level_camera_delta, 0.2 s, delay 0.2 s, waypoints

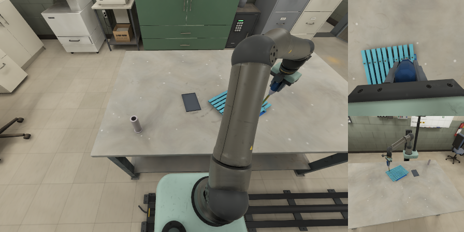R 541 499 540, 22 97 13, 50 0 -86, 33. Base. Camera 674, 0 82 57, 100 0 0

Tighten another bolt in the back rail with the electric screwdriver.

R500496501501500501490 B500500500
